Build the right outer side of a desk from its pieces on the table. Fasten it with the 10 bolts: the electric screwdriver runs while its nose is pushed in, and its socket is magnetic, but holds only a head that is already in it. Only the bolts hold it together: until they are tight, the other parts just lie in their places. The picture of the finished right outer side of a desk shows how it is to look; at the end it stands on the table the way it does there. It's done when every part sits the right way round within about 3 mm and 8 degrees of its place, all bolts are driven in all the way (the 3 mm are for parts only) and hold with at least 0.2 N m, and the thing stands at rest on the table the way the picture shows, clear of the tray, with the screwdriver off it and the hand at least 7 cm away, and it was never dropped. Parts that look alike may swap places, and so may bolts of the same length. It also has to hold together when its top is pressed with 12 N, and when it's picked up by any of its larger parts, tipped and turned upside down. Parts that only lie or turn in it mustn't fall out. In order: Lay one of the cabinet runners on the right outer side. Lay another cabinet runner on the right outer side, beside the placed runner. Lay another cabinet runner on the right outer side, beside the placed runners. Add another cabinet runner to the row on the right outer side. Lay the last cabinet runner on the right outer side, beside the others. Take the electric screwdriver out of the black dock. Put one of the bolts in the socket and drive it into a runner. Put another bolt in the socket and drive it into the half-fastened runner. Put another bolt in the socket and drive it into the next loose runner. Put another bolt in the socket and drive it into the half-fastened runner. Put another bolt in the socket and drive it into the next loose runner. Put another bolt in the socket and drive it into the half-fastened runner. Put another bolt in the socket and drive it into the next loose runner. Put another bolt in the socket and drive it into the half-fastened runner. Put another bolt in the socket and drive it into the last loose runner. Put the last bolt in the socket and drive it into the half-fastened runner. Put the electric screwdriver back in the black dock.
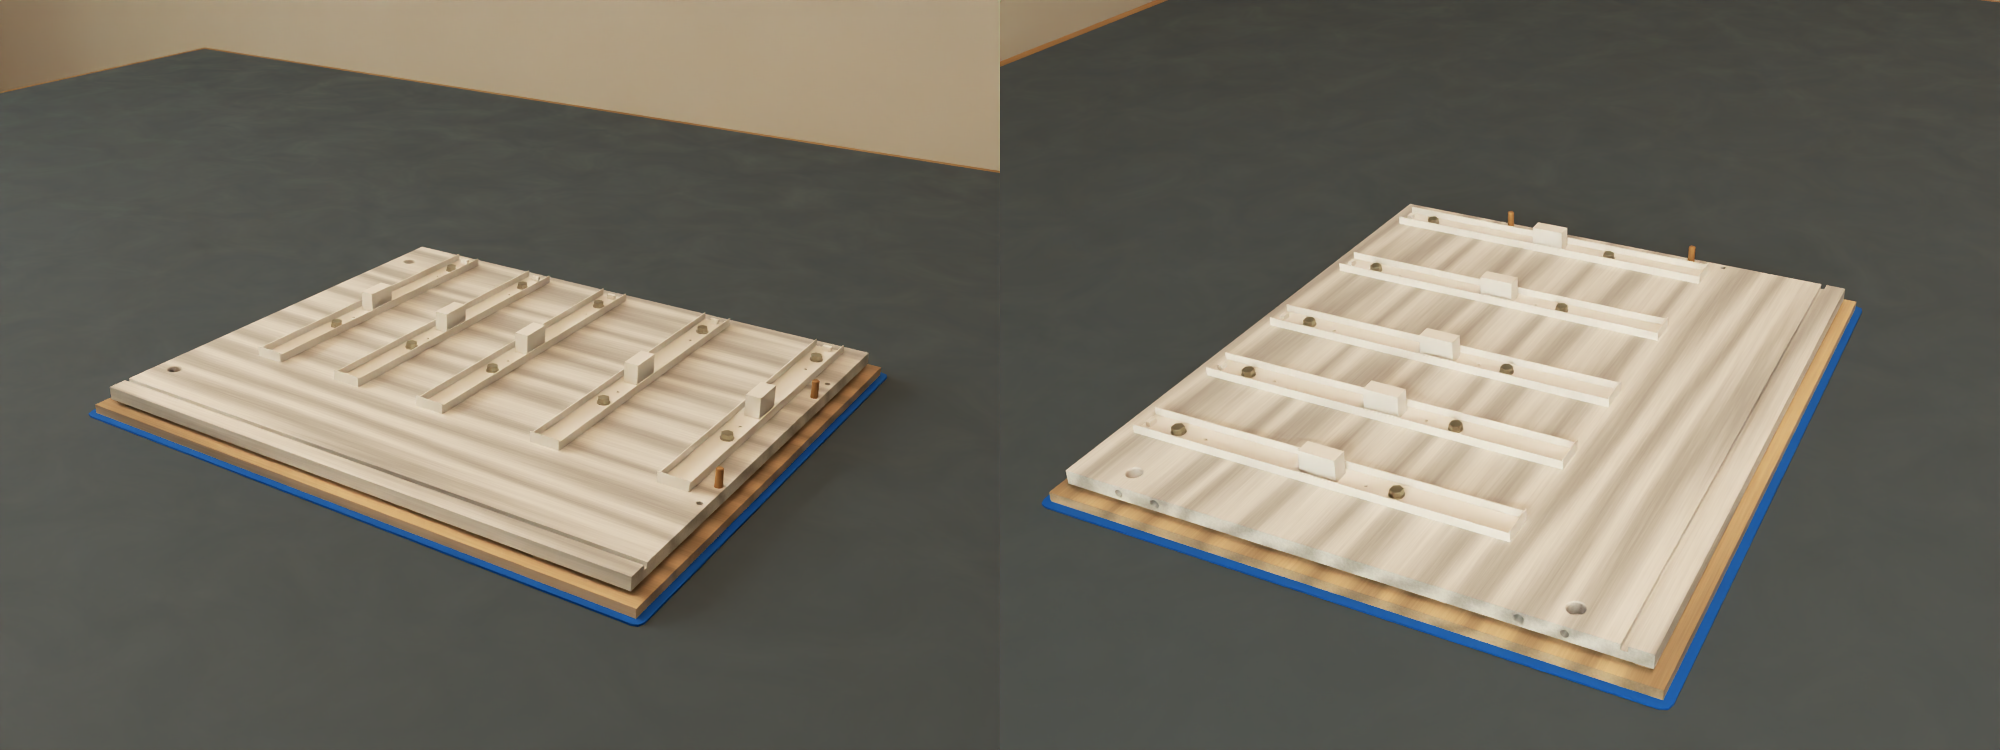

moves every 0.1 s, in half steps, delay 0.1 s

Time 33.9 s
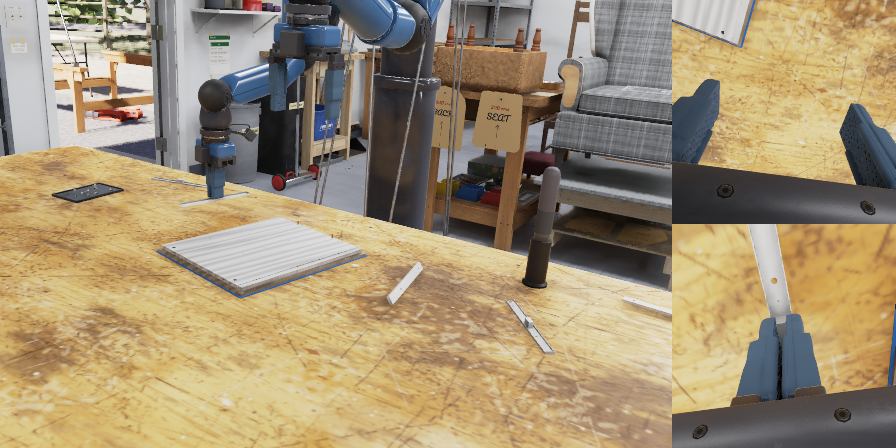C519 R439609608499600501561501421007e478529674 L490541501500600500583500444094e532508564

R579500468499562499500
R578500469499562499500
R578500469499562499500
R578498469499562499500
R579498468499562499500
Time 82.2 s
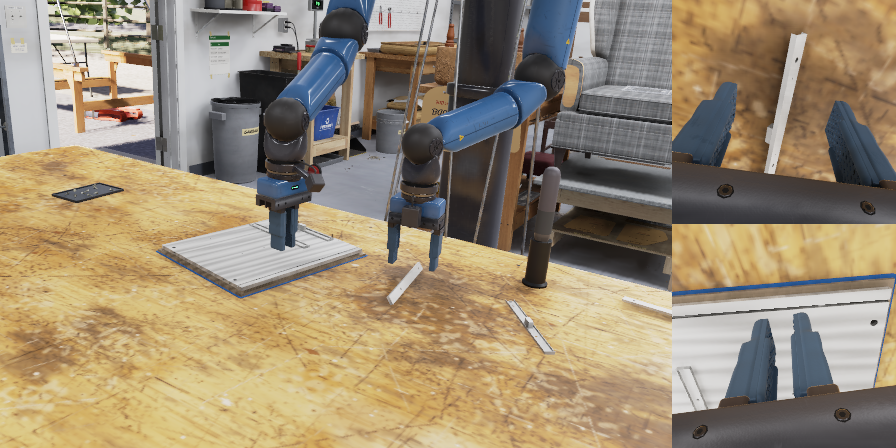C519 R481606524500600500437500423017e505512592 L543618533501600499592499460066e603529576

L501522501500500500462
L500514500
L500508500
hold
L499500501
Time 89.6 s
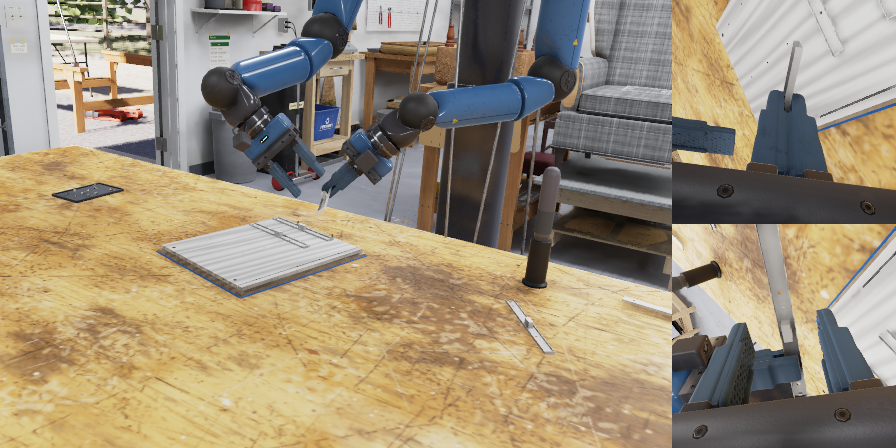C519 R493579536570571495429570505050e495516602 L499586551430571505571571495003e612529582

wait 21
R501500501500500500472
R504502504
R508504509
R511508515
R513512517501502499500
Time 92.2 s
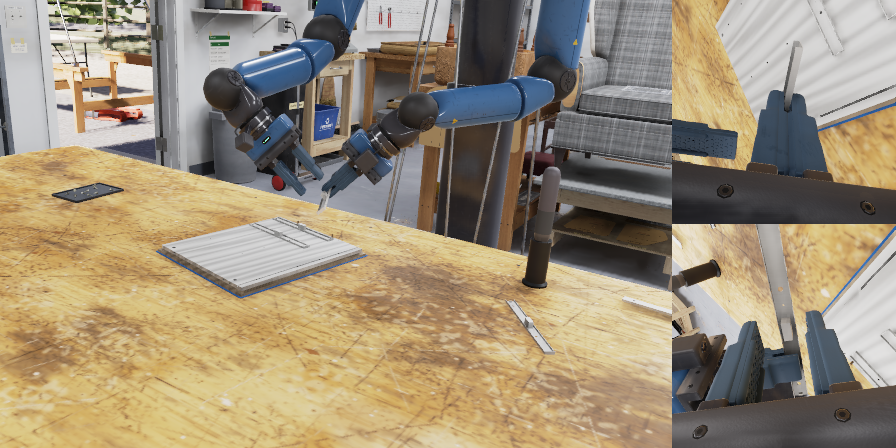C519 R494580538570571495429570505022e496517604 L499586551430571505571571495003e612529582

R516514518
R518514513
R515512508
R511510503
R508508500
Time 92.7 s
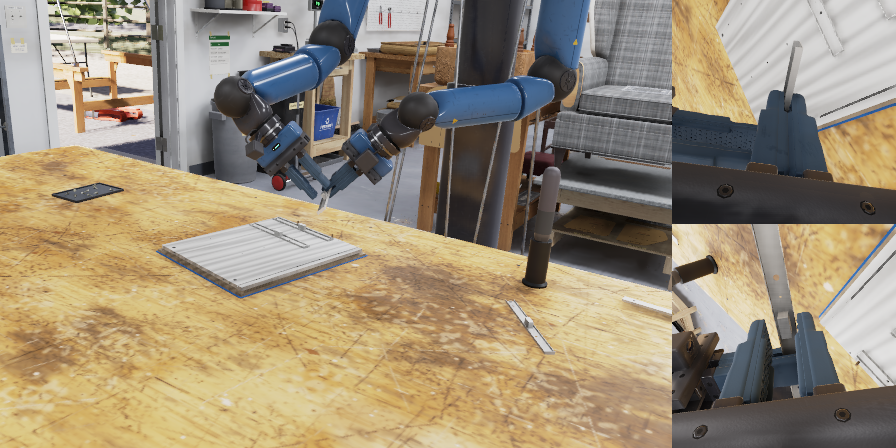C519 R498583540570571495429571506022e499519608 L499586551430571505571571495003e612529582

R504504499
R503502500
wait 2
R500498500500500500478
hold
R500500500
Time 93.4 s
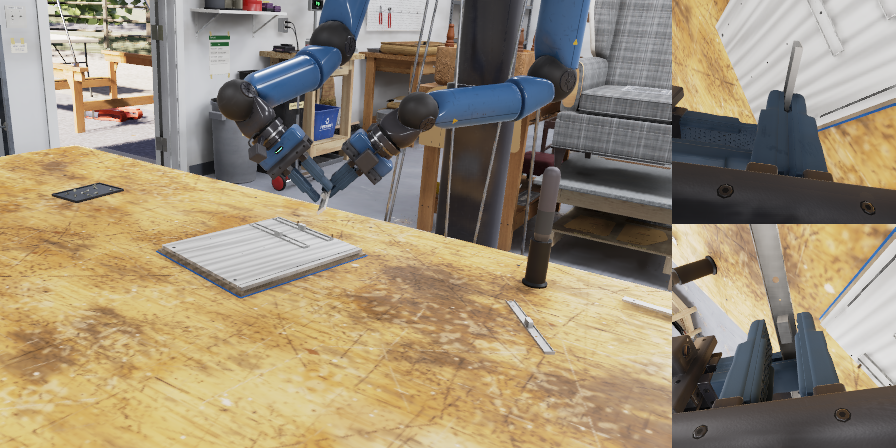C519 R499584540570571495430571506022e499519607 L499586551430571505571571495003e612529582

hold
hold
hold
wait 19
L500500500500500500518
hold
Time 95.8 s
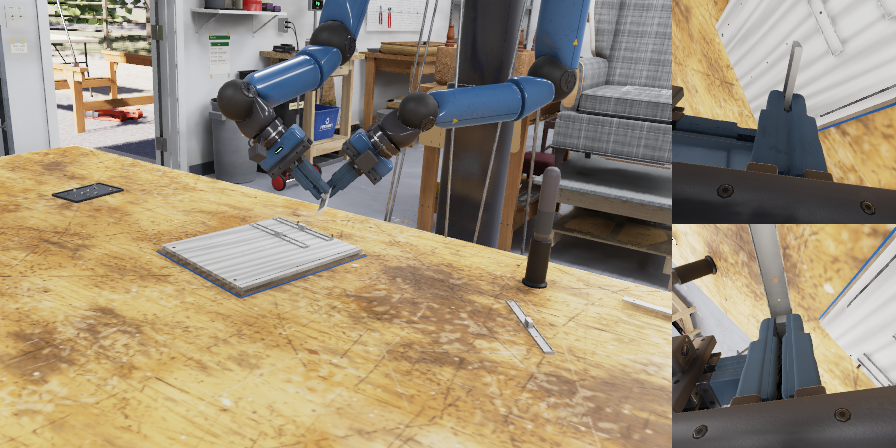C519 R499584540570571495429571506007e499519607 L499586551430571505571570495003e612529582

hold
hold
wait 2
L501498501
L506494500
L511490500
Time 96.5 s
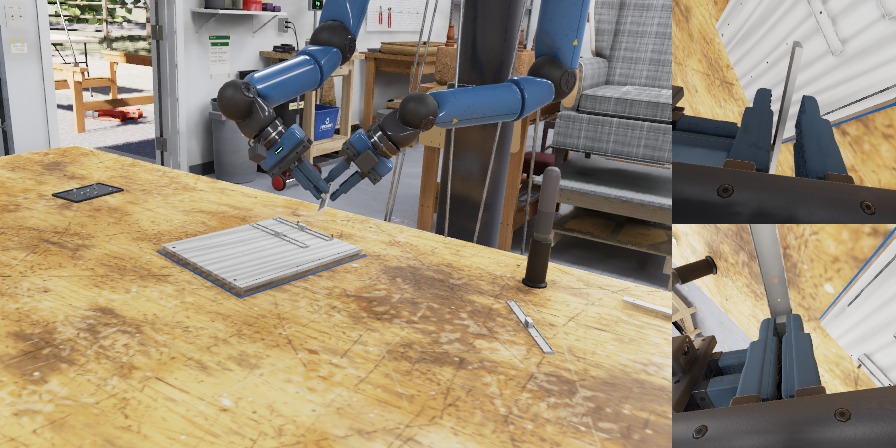C519 R499584540570571495430571506007e499519607 L500586551430571505571570495021e612529582

L520484498
L531480493501498499540
L546480485504496496540
R499502501499498501500 L562486475506494492540
R493506507497496506500 L575496466508492488540
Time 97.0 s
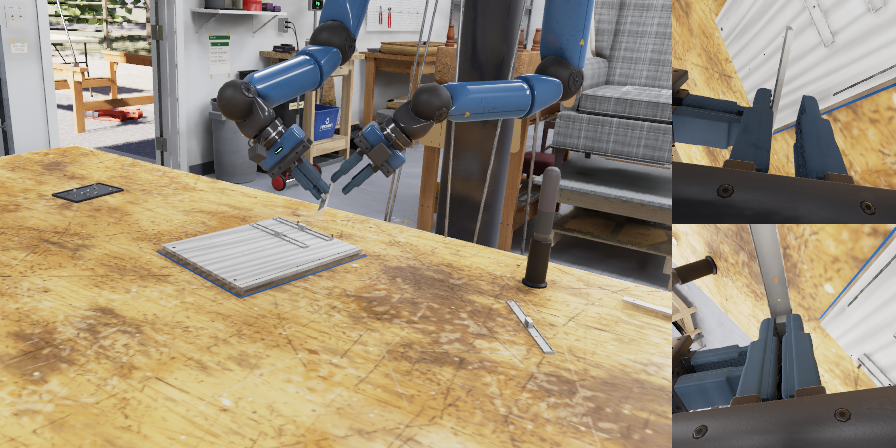C519 R499584540570571495429571506007e499519607 L509582548431572505572569498021e618529586

R487510509494492511500 L584504461509488486540
R478516515490488515500 L589508455509486486538
R471520519486484521500 L591508454510486485500
R466526526485478525500 L592508455511486482500
R461530528485474531500 L592508453509484483500
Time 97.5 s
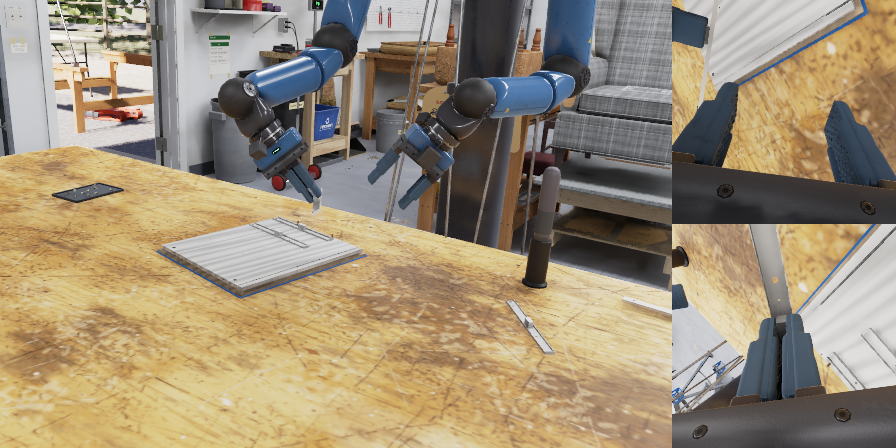C519 R493589544560580495420560491007e501522612 L532583536441580505580558513070e621528593

R459532530485472533500 L592508450509484483500
R458532531486470532500 L594510451508484482500
R456532532488468531500 L594508451508484482500
R455532531489468532500 L595508450508484482500
R455534528492468532500 L595508450506484483500
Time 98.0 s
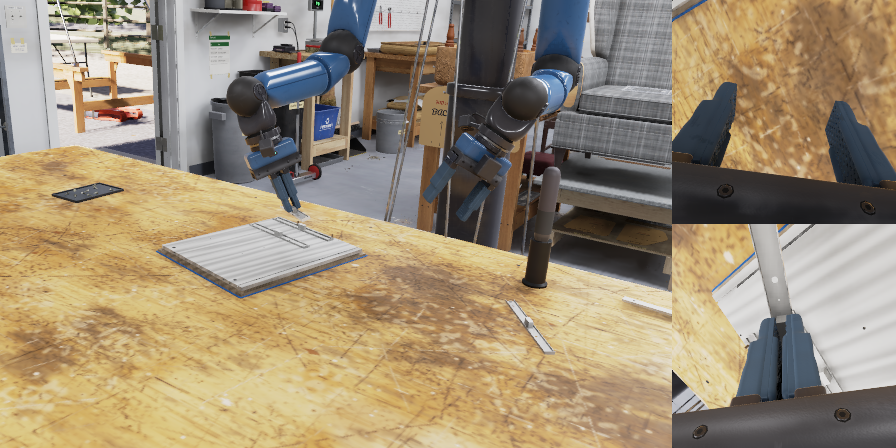C519 R481598553535594497413531461007e506525619 L558585523453588504585544529070e616528594

R456532529495468532500 L594508451506484483500
R458530528496470531500 L592508453506482483500
R464530526498472527500 L594510454505482482500
R471528522499476523500 L596514460505484482500
R478526518499482517500 L597520470505484482500
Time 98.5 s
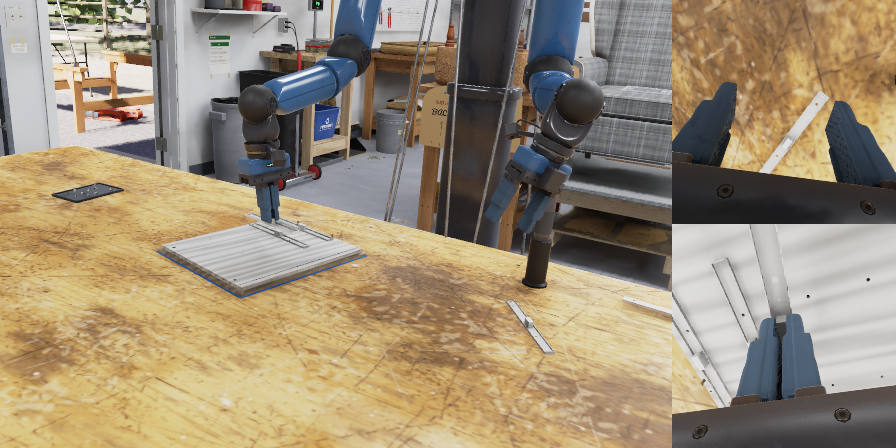C519 R470607561508600500424506436007e510527625 L584587510466594502584529545070e611529587

R484520512500488511500 L598526480505482482500
R491514508498494507500 L599532490503482483500
R496508504500498503500 L599536495502482482500
R499506501 L599536498502482482500
R500502500500500500500 L600536500502482482500
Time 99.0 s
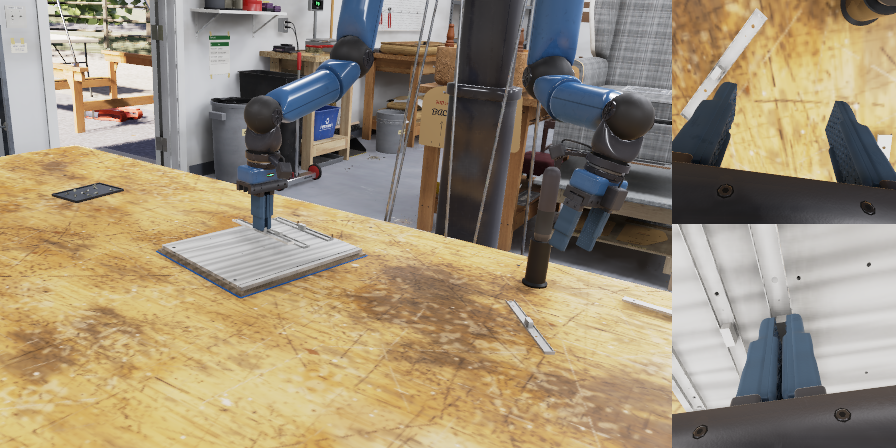C519 R467611563500600500429500430007e510527625 L611595506480598502579515560070e611529583

L599536501502482482500
L599536501501482483500
L598534499499482484500
L585530500501484486500
L568524500501488486500
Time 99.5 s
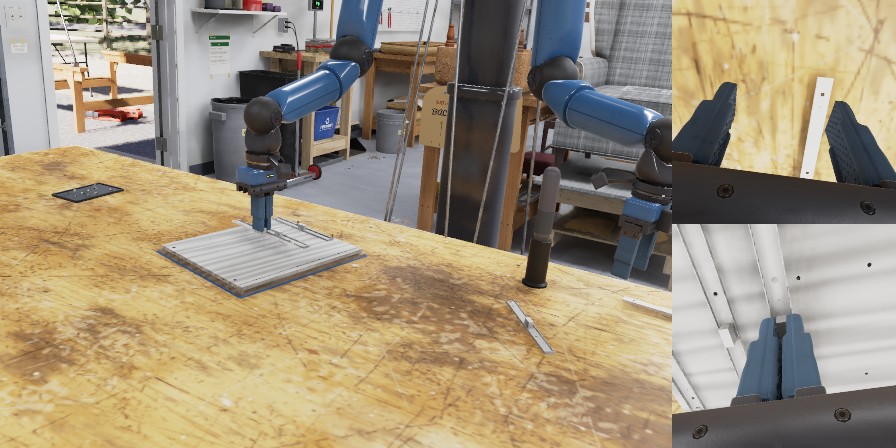C519 R467611563500600500429500430007e510527625 L637605506494600500569504572070e613529578

L548518499499492490500
L528510498500496494500
R500500500 L513504499500498497500
hold
hold
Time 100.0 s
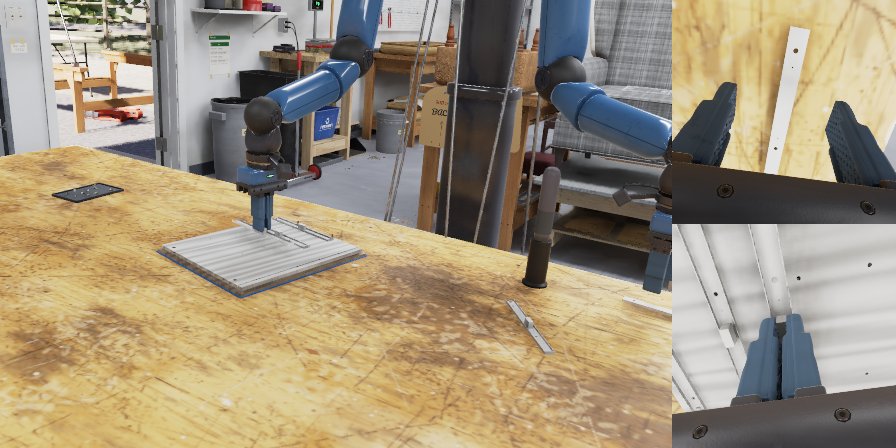C519 R467611563500600500429500430007e510527625 L646608506500600500565500576070e614529575

hold
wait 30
R499500499
R496502498
R492504497
R487508495
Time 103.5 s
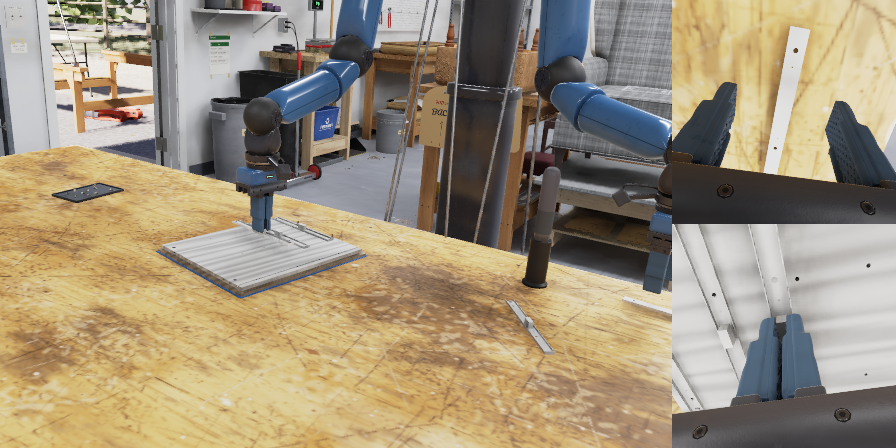C519 R466612563500600500429500430007e509527625 L646608506500600500565500576070e614529575

R485510495
R485512495500498500500
R489514497
R494512497
R499510499
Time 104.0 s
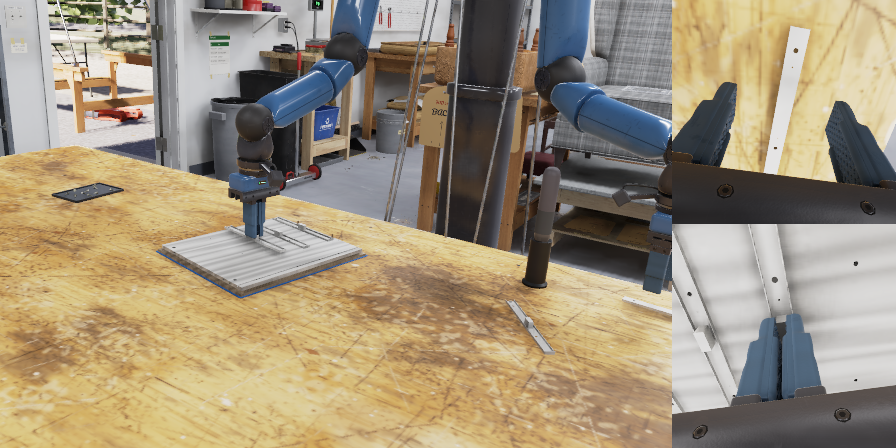C519 R463615562500600500429500429007e506525621 L646608506500600500565500576070e614529575

R499508499
R500504500
R500504500
L500500500
hold
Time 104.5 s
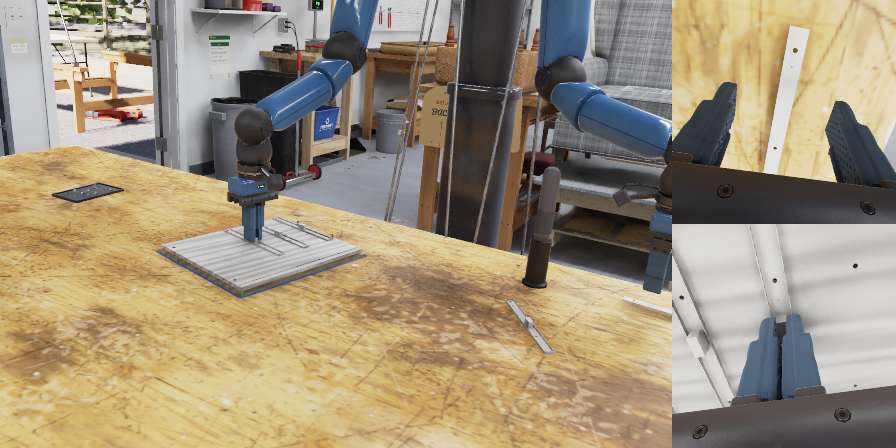C519 R463616562500600500429500429007e506525620 L646608506500600500565500576070e614529575

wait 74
R500504500500500500514
R500504500500500500510
hold
hold
hold
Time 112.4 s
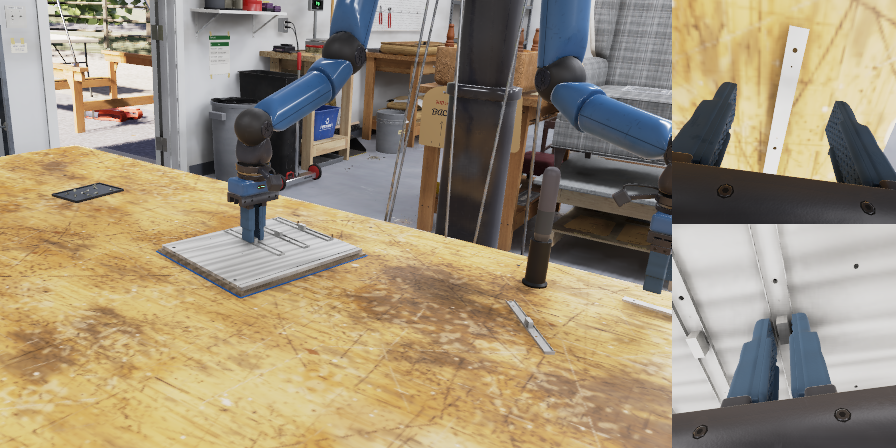C519 R463617562500600500429500429017e506525620 L646608506500600500565500576070e614529575

hold
L501502501500500500462
R501494501 L501506501
R501490501 L501514501
R500486500 L500526503499498499500
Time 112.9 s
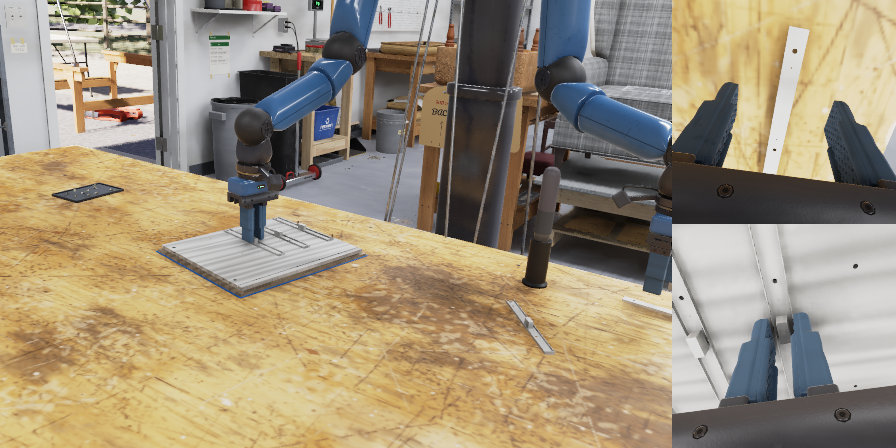C519 R463616562500600500429500429017e506525621 L647610506500600500565500576054e614529575

R500478500 L500534503
R500472500 L500536503
R501468501 L503534503
R500470500 L503528503
R500476500 L501520501
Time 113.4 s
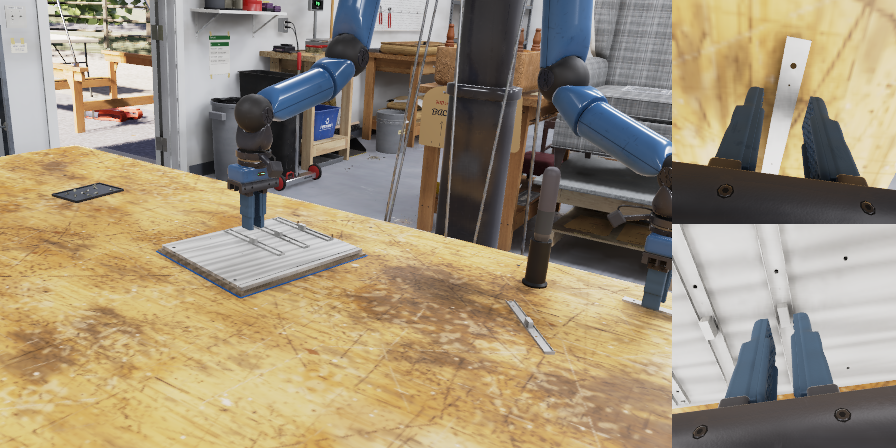C519 R463608562500600500429500429017e508526623 L647619507500600500564500577032e615529573

R499482501 L500514500
R499488501
L500502500
hold
hold
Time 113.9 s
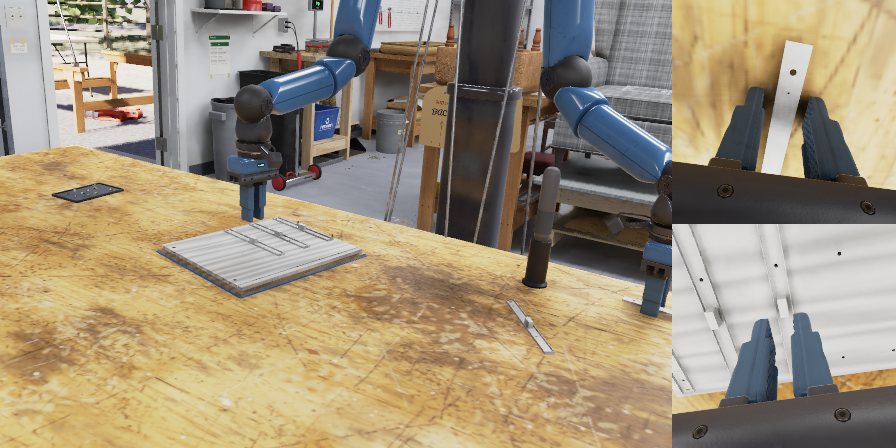C519 R462606562500600500429500429017e508526624 L647621507500600500564500577032e616529572

L500498500500500500468
hold
hold
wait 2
L500500500
hold
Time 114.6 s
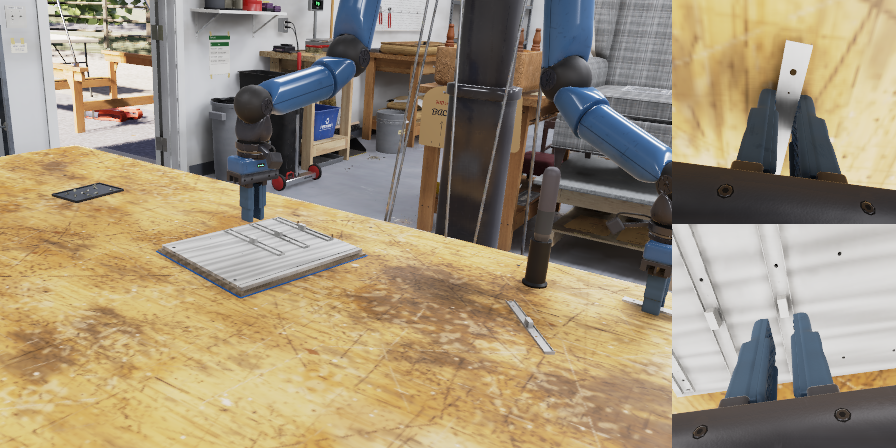C519 R462606562500600500429500429017e508526624 L647621507500600500564500577015e616529572

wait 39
R500500500500500500533
R504496499497500497500 L500496500
R507492499496502493500 L500488500
R514486498495504488500 L497474500500502500500
R520480495491504484500 L493464501501504501500
R527472494484504477500 L479456501504510504500
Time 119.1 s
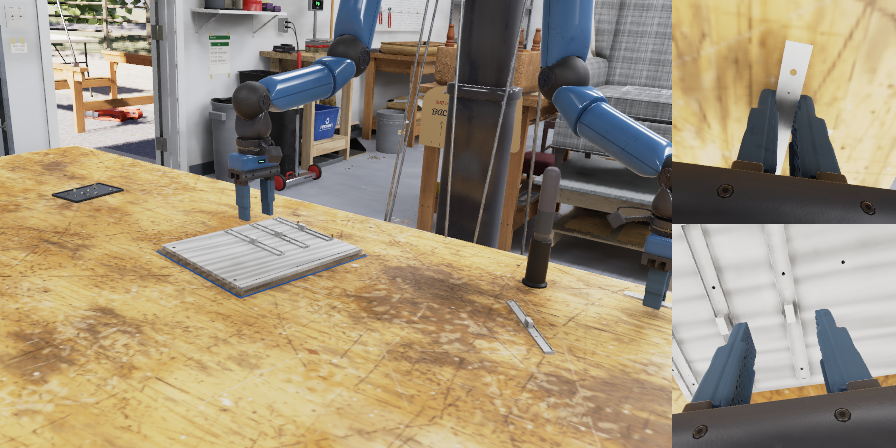C519 R466603561508600495428503431050e509527625 L646616507500600500565500576015e615529574

R536464491480506470500 L460452498507520510500
R541460492479508465500 L438456498508532517500
R543456490479508462500 L417462495509542522500
R544452489480508461500 L404466494509548527500
R544450489479508460500 L400466492507550531500
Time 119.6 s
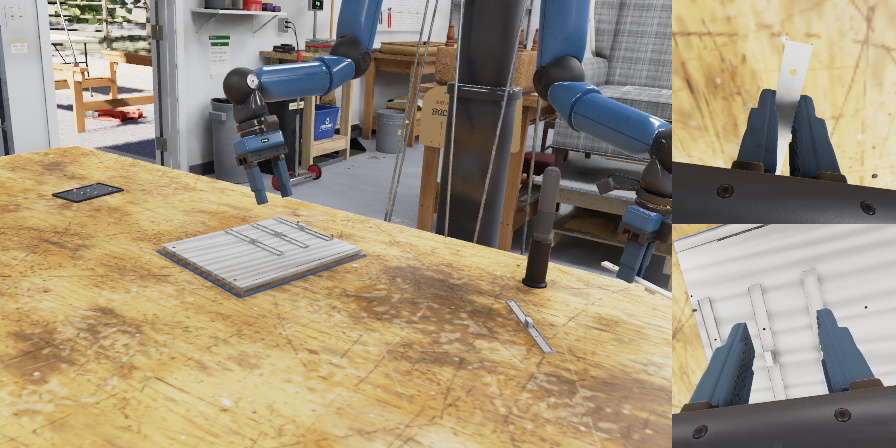C519 R477591558538589474426513434050e510528630 L627605506486598510586507551015e613529574

R544450489479506460500 L398466490506550533500
R544450489480506458500 L398464490504550534500
R543448490480506458500 L396464493501550537500
R541448492480506458500 L396464493499548537500
R541446492480506458500 L397464495496546539500
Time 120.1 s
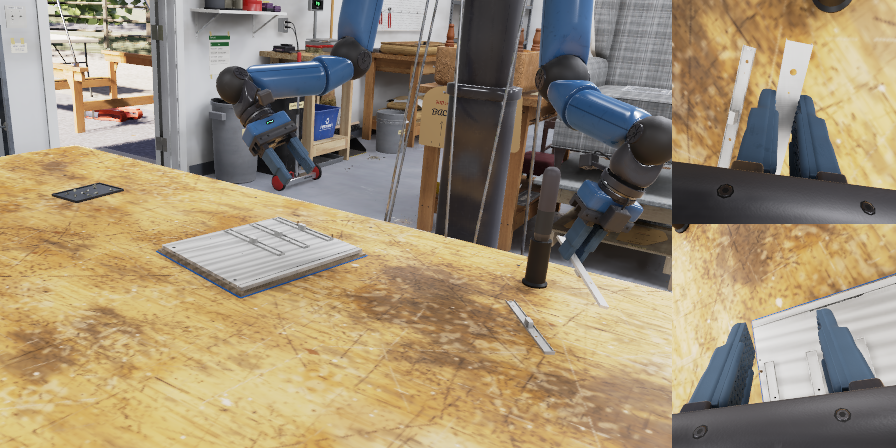C519 R489577555565561455429528435050e510528632 L599595504464590525593535507015e612528568

R543448493482504457500 L398462496494544541500
R541446492482502457500 L399462503493544542500
R540446493483502458500 L403462513491542544500
R538446494483504458500 L413462529487540545500
R538446494482502457500 L418460546486538546500
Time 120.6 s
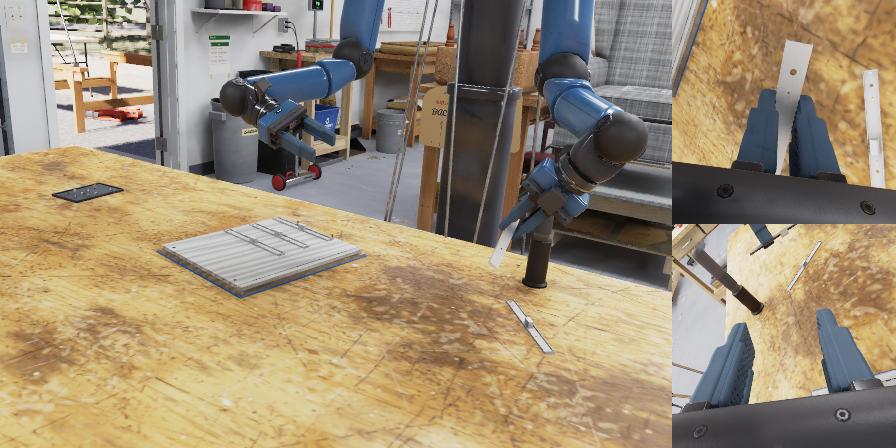C519 R500562553580522445441543431050e512528634 L573585507445574538568567468015e610528564

R538446494482500460500 L421460559484536548500
R536450494484500463500 L424460565483534549500
R531458493487500468500 L424460568483530549500
R529466493488500475500 L425460567481528550500
R523476492492500483500 L427460565478526550500
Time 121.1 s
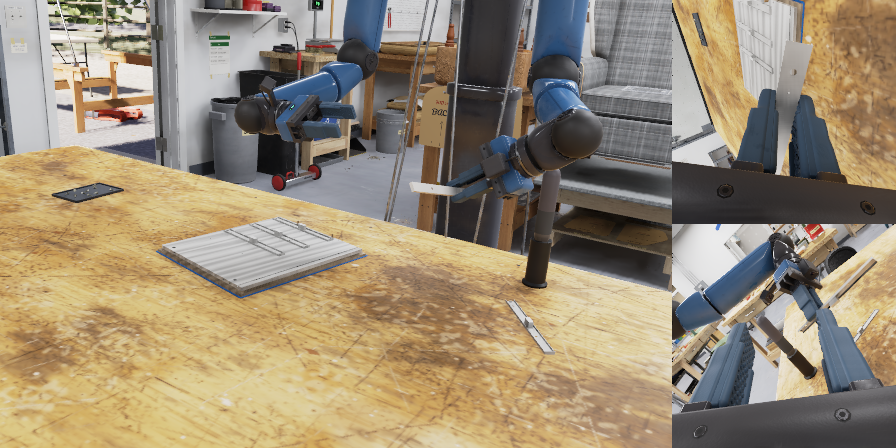C519 R509549550582488444456549424050e515529635 L552574525430552548519579442015e610529574

R517486492496500490500 L427460565478524550500
R514492495499500496500 L428460567477520551500
R510496496 L428458567477518554500
R506498497 L434460558478514550500
L443468550480510543500
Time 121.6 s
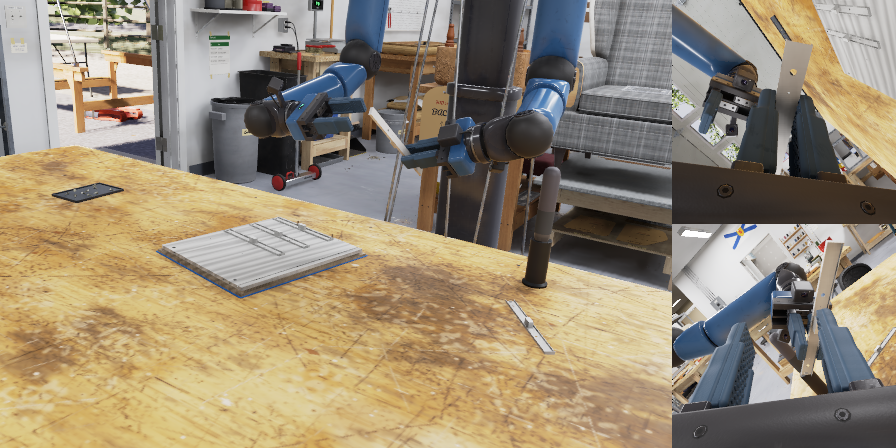C519 R513547549582483445458549424050e516529636 L532563544420527554471562427015e612529583

L458476537485506531500
L472484523491504519500
L484492512495502513500
hold
hold
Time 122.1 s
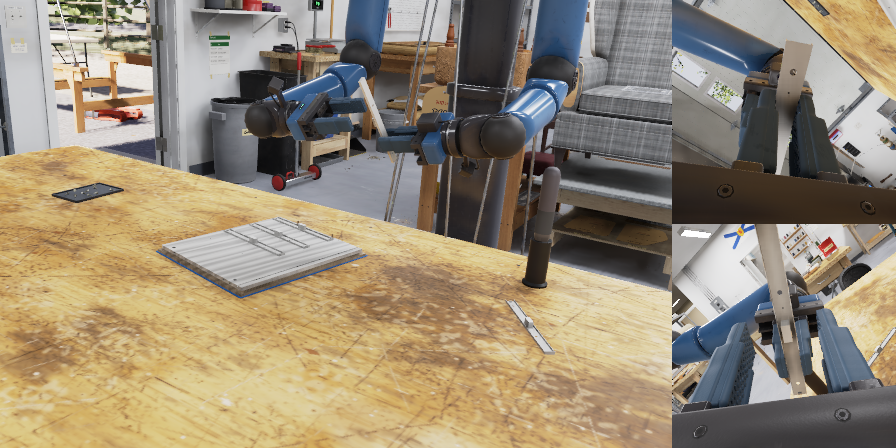C519 R513547549581483445458549424050e516529636 L525559550419517556458549424015e613529584

hold
hold
hold
hold
hold
L501498501
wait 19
R500500500500500500472
R503502500
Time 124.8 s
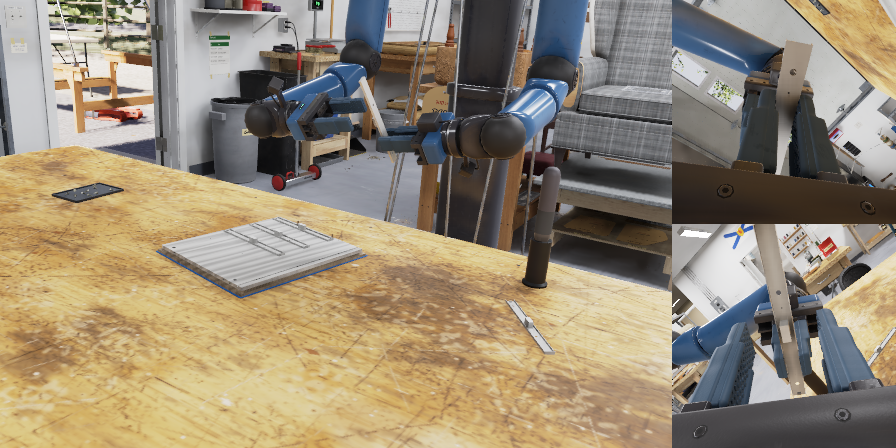C519 R513547549581483445458549424050e516529636 L526559550419517555459549424015e613529584

R508504500
R516506499500502497500
R521508497
R524510497
R526510495
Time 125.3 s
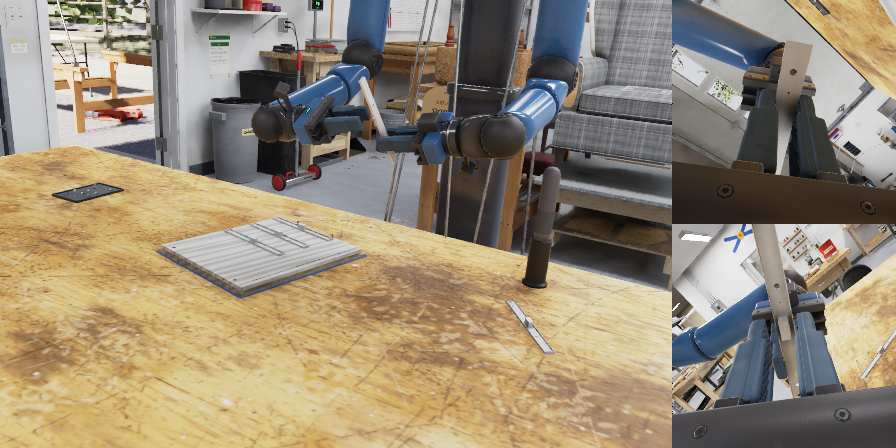C519 R517549548581482444458550424022e518529637 L526559550419517555459549424015e613529584

R521506494
R516500494
R512498495
R507498496
R503498497
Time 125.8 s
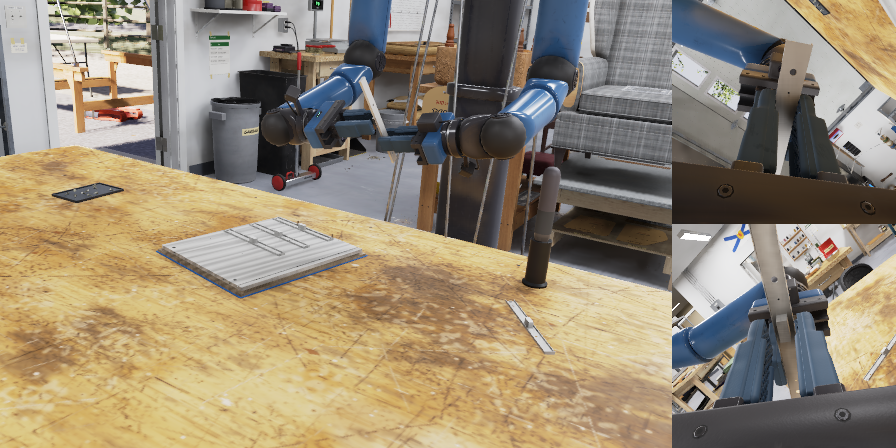C519 R521550546581482444458550424022e519529638 L526559550419517555459549424015e613529584

hold
hold
R500500500499500499478
hold
hold
hold
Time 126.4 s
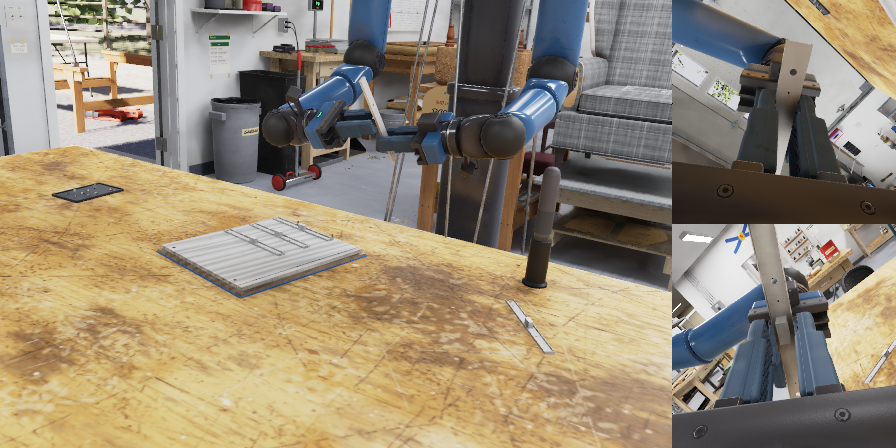C519 R522550546581481444459550424013e518529637 L526559550419517555459549424015e613529584

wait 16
L500500500500500500518
hold
hold
hold
hold
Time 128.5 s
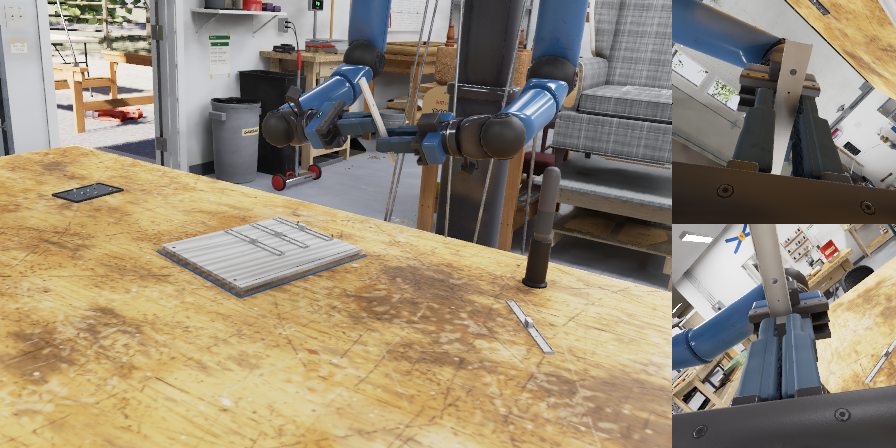C519 R522550546581481444459550424007e518529637 L526559550419517555459550424033e613529584

hold
L501498499
L504498496
L510498493
L517498489497500500500
R499500501501500501500 L526500481494500500537
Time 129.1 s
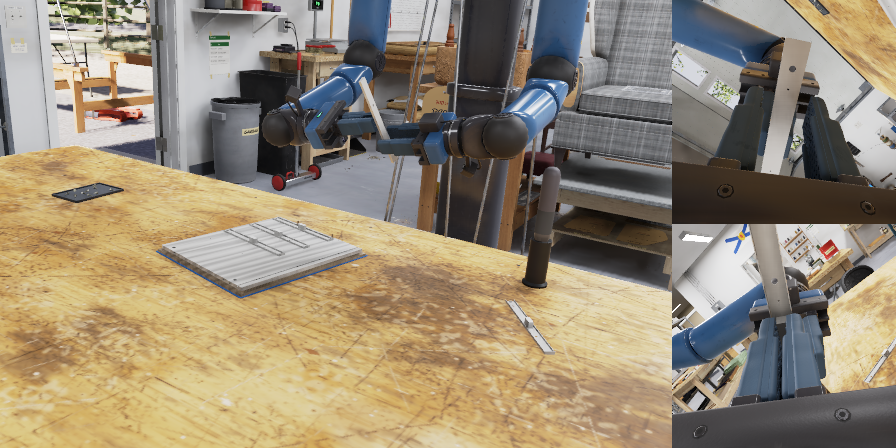C519 R521550546581481444459550424007e518529638 L527559549419518555459549424033e612529584

R494506500503502506500 L535508470487502498500
R486514499505502512500 L540518460479504495500
R473528500509500522500 L544530454468506492500
R460542501514500533500 L546540447458510490500
R448556502518500543500 L547546442451514488500
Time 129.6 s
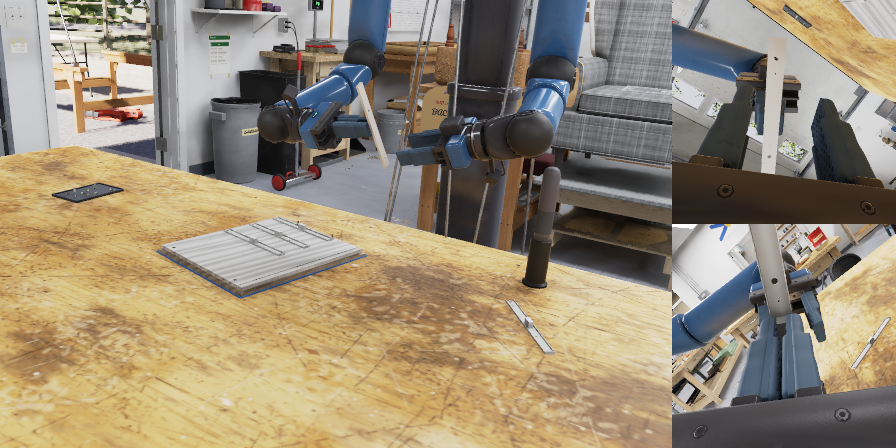C519 R517555546582495443452548427007e517529637 L538564538421532553457534416061e610529580

R438566503522498550500 L550552440450518487500
R432570503523496555500 L551552437448520485500
R430570504523496555500 L552552438450522484500
R428570504523496555500 L552552438451526483500
R429570506523494555500 L553552437451528483500
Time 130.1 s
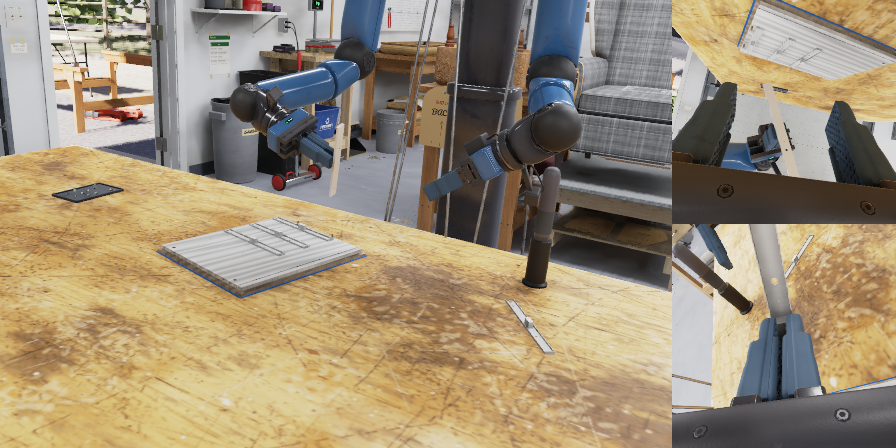C519 R499574548573545449433535435007e511528631 L552578521436564543443500418070e608529571

R429568509525494553500 L555554436453530481500
R426566509526492555500 L556554434456532478500
R426564509528490553500 L556550434457534477500
R425562510529492552500 L556548434460536477500
R423562511529490552500 L556548434463538475500
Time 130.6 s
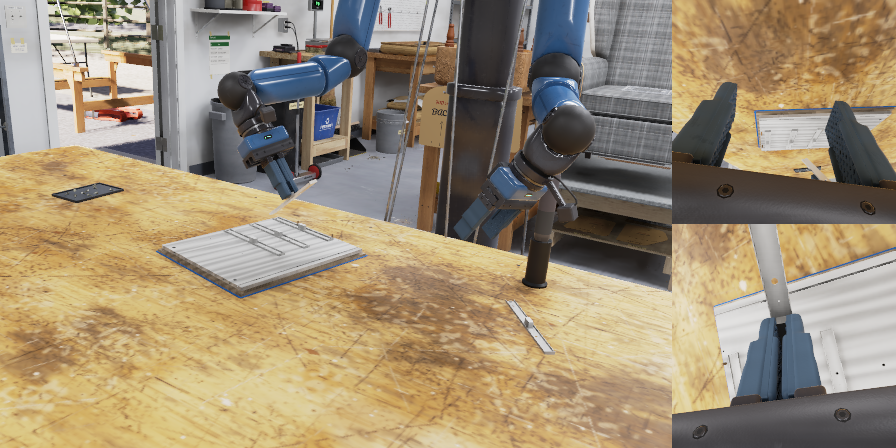C519 R478592550543586471425515435007e506526624 L566592503460588527420481443070e607527563

R425560510528490551500 L556548434464538473500
R432554509525490545500 L555546436467538473500
R445550508521492538500 L553544440471538472500
R462542506517494528500 L546538447476534474500
R476532503511496517500 L536528456481528479500
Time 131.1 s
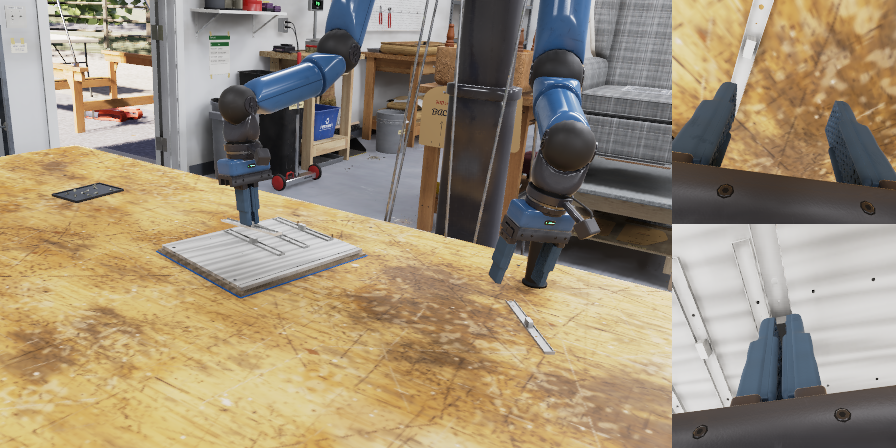C519 R460608553505600496428501431007e502523615 L581604486489599508402491480070e605525555

R487520501 L524518470486518485500
R499512501501500501500 L513510482490510490500
L506504495496506496500
hold
hold
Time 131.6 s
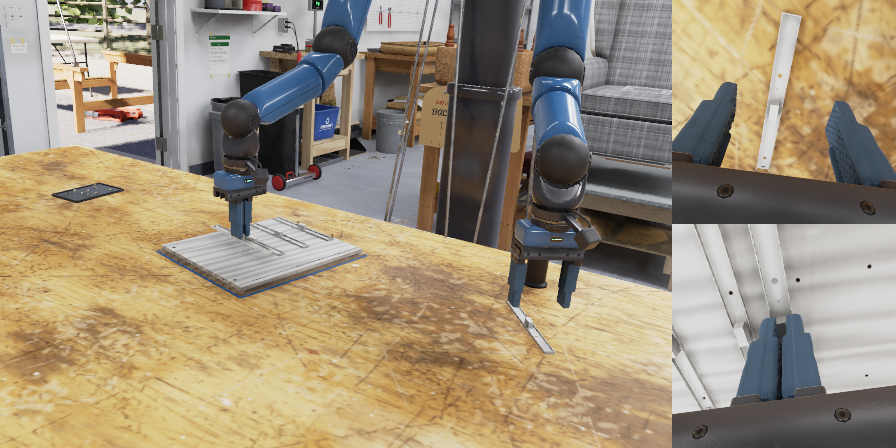C519 R457612553500600500429500430007e501522613 L586608480500600500400500493070e604525553

hold
hold
L500500500
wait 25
R500500500
R496502498
R493502498
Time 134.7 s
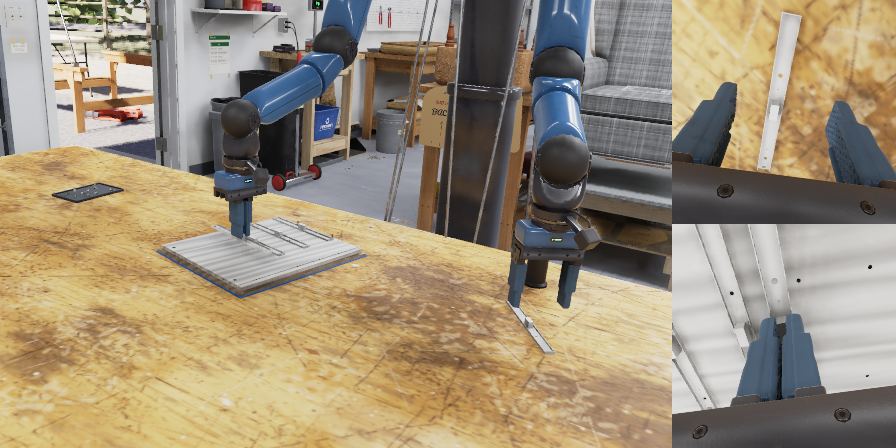C519 R457612553500600500429500430007e500522613 L586608480500600500400500493070e604525554

R489504497
R486508497
R485512495
R487514495499498499500
R490512495
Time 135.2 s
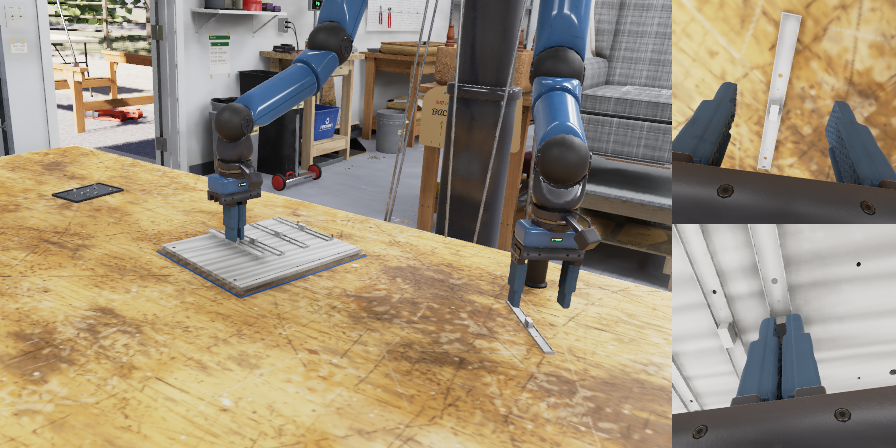C519 R454615552501600500429500430007e496519608 L586608480500600500400500493070e604525554

R496510498
R497506500
R501506501
hold
R501504501
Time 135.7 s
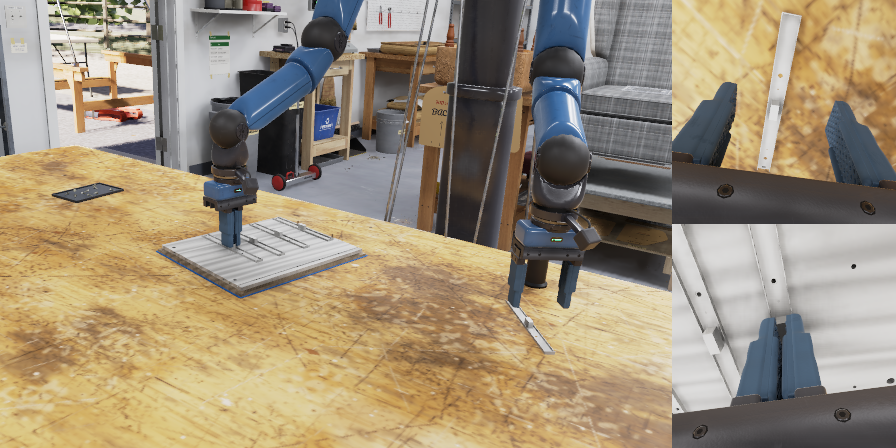C519 R453616552501600499429500429007e495517607 L586608480499600500400499493070e604525554

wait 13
R501502501
hold
R501500501
hold
R503500503
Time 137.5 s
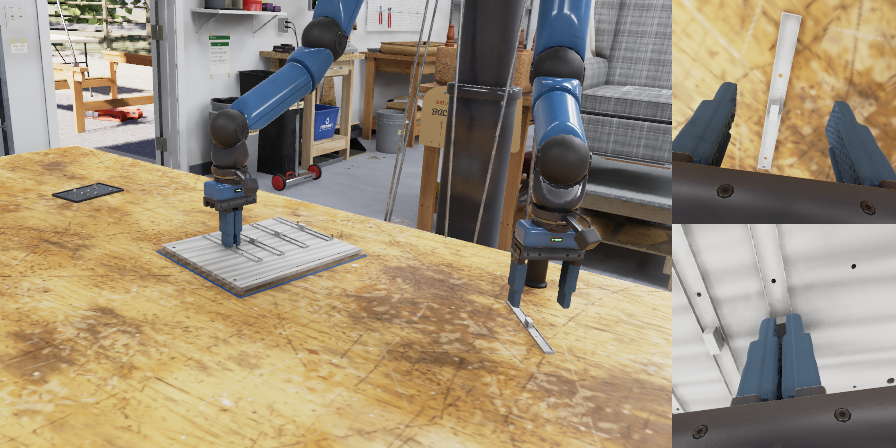C519 R453616552501600499429500429007e495518607 L586608480500600500400500493070e604525554

hold
R501502501
hold
hold
hold
